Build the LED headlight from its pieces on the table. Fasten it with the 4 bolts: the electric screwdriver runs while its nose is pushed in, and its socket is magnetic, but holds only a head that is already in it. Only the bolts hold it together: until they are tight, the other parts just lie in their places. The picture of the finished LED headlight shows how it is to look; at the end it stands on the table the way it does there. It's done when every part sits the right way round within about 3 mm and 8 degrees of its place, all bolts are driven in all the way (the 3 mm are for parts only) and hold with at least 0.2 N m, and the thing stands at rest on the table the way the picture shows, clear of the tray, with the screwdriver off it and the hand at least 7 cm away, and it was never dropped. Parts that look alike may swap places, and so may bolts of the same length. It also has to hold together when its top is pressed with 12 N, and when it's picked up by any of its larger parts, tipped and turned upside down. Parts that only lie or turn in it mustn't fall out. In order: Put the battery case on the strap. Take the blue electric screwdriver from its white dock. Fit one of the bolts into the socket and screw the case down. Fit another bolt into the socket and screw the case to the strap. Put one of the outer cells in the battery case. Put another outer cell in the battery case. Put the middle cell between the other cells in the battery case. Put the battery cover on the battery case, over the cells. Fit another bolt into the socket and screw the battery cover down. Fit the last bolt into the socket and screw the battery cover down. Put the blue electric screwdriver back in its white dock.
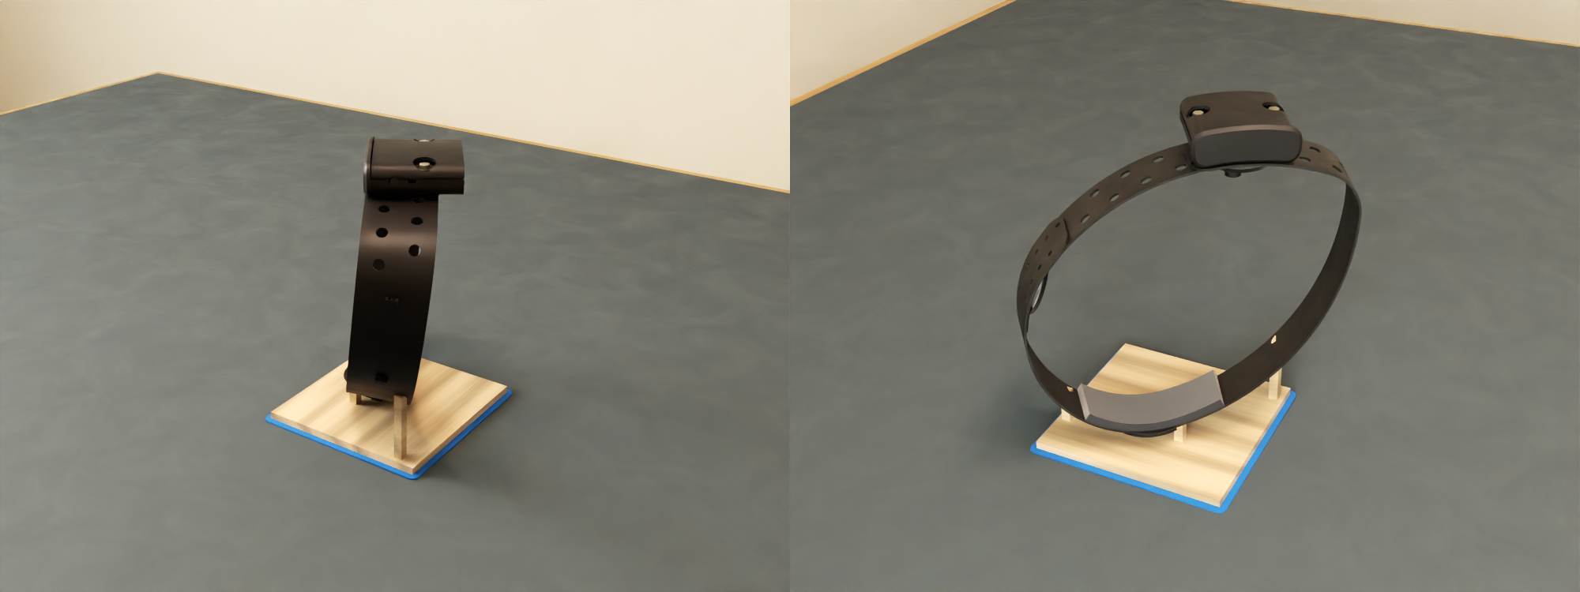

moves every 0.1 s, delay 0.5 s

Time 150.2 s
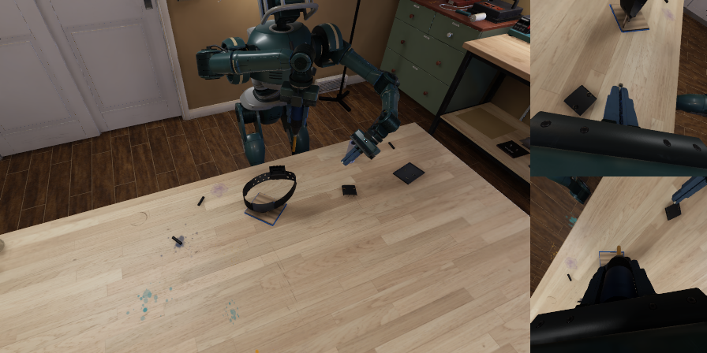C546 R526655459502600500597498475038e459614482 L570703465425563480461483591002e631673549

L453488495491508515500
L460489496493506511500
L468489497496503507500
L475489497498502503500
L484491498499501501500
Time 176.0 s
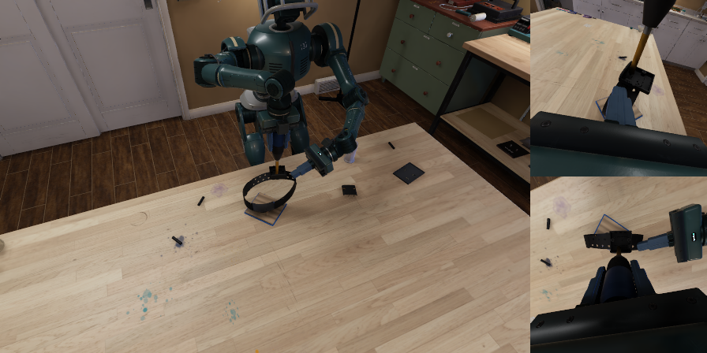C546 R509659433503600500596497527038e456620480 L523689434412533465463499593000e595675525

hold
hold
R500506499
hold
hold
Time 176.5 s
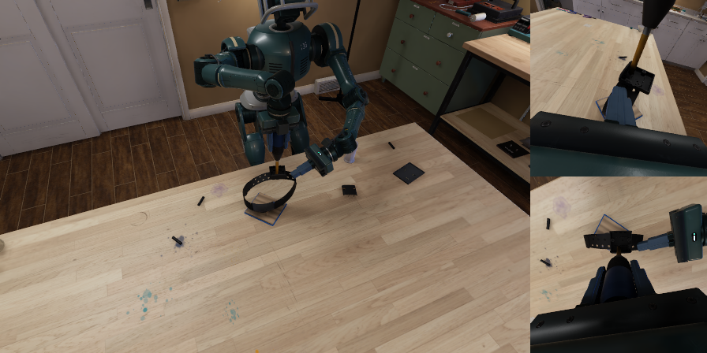C546 R509660432503600501596497527038e456620480 L523689434412533465463499593000e595675525

R500506500
hold
R500507499
R500506499
hold
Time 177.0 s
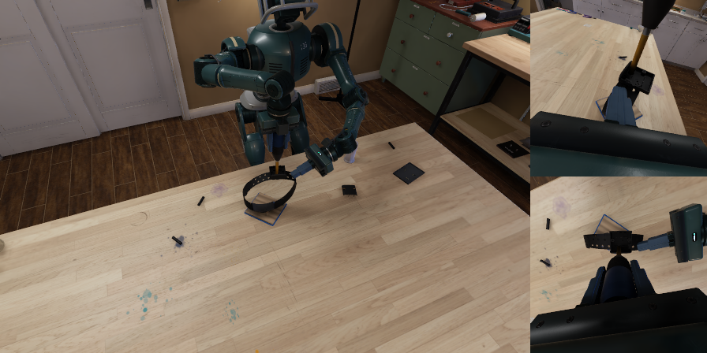C546 R509660432503600501596497527038e456620480 L523689434412533465463499593000e595675525

hold
R500506500
hold
hold
R500506499
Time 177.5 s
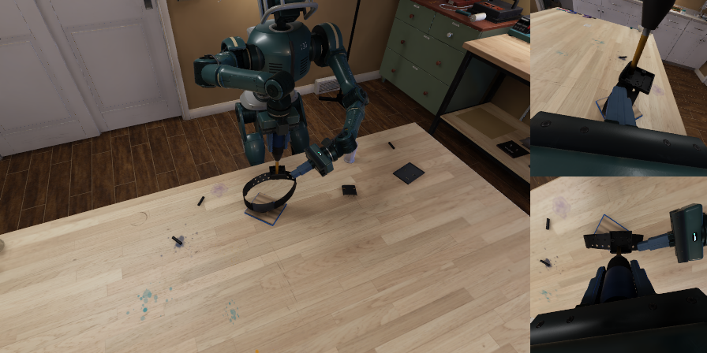C546 R509660432503600501596497527038e456620480 L523689434412533465463499593000e595675525

hold
R500507500
hold
R500506499
R500506499
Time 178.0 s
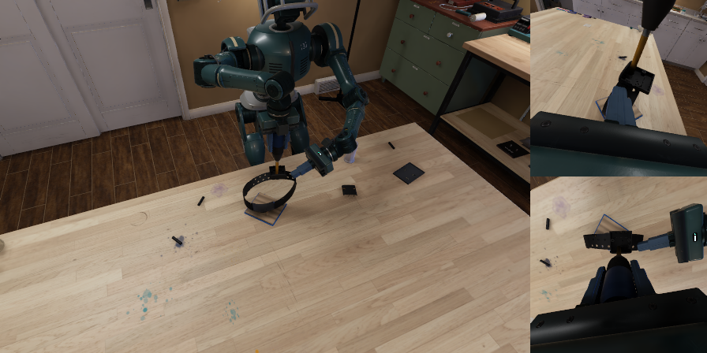C546 R509660432503600501596497527038e455620480 L523689434412533465463499593000e595675525

hold
R500506500
hold
hold
R500507499
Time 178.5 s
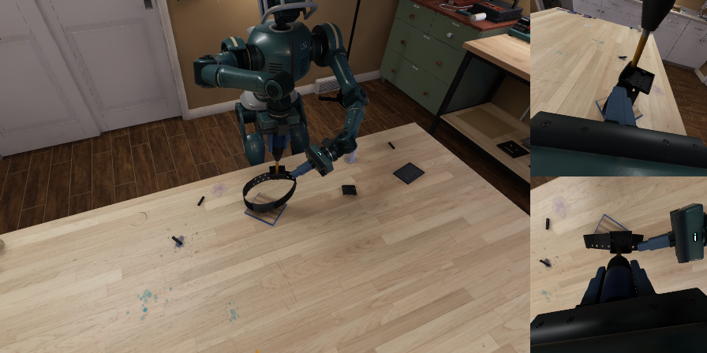C546 R509660432503600501596497527038e456620480 L523689434412533465463499593000e595675525

hold
hold
hold
hold
hold
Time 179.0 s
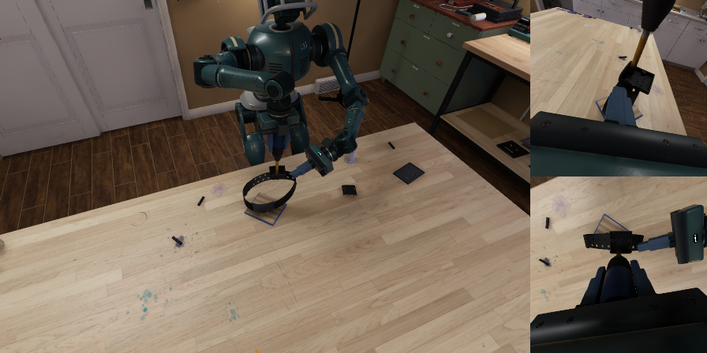C546 R509660433503600501596497527038e455620480 L523689434412533465463499593000e595675525

R500503500
R501498500
R501493500
R500490500
R500481500
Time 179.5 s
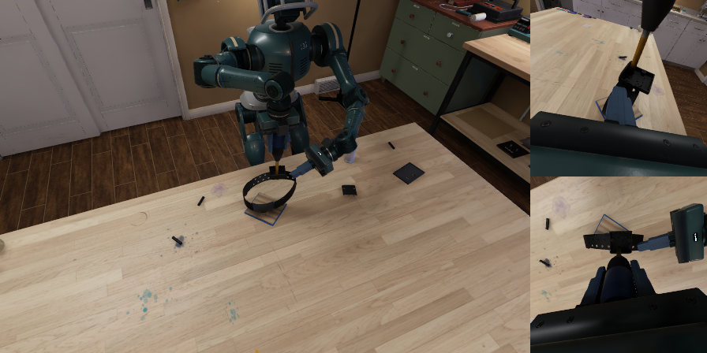C546 R509660432503600501596497527038e455620480 L523689434412533465463499593000e595675525

R500473499
R500479499
hold
hold
R500499500
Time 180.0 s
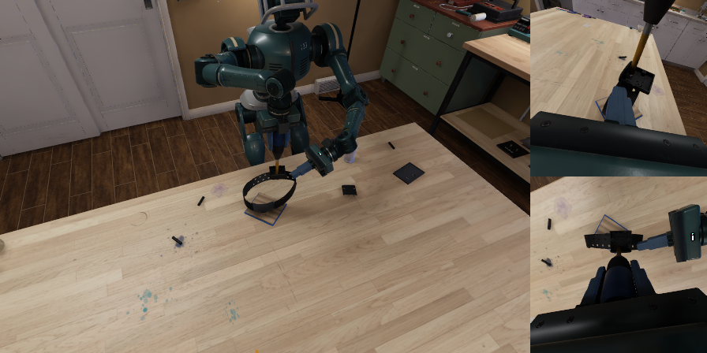C546 R509656432503600501596497527038e457619480 L523689434412533465463499593000e595675525

R500499500
hold
hold
hold
hold
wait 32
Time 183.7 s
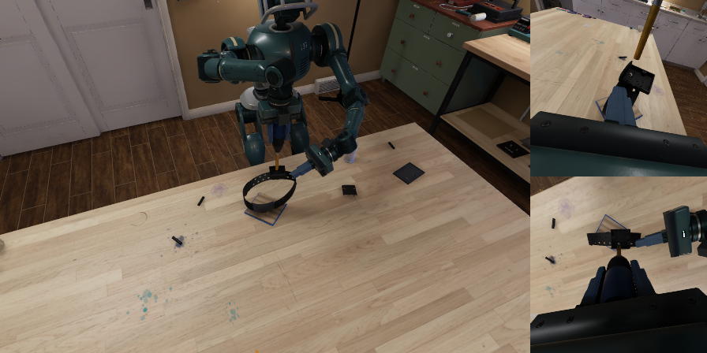C546 R509651432503600501596497527038e459617481 L524689434412533465463499593000e595675525

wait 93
L502496501
L505489503
L513482506501500500500
L521480510502499501514
L529487512509494501512
L533497513518489502500
L535505512524486503500
L536511511527485503500
L535512511528484503500
L534513511528483503500
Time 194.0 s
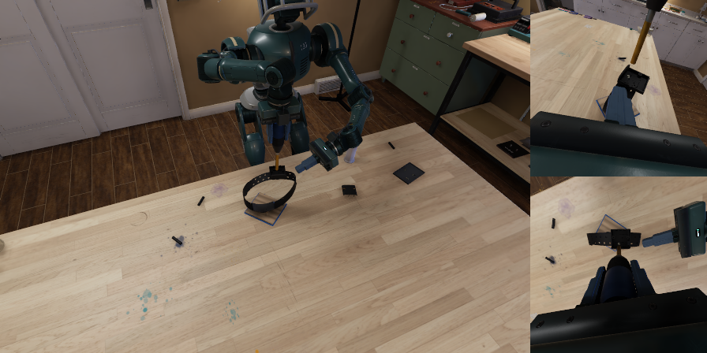C546 R509651432503600501596497527038e459617481 L530683437413534465461496592006e605672528

L534513512528483503500
L535513513528483503500
L535512513527482503500
L534513514526481503500
L534513514525479502500
